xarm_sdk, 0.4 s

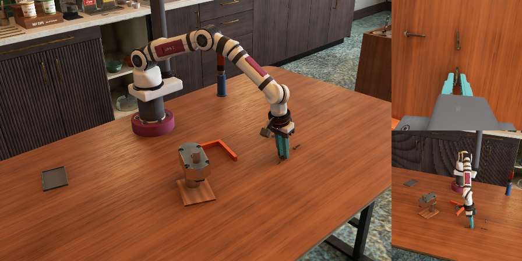R 497 206 16, -2 22 -98, 100 5 -1, 13. Camera 1208 -676 737, -70 52 -49, 61 79 -5
arm.set_servo_cartesian([497.4, 206.4, 15.5, -179.6, -12.5, 93.0])
arm.set_gripper_position(137)

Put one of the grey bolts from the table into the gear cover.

arm.set_servo_cartesian([497.5, 206.3, 15.1, -179.7, -12.5, 93.0])
arm.set_gripper_position(0)
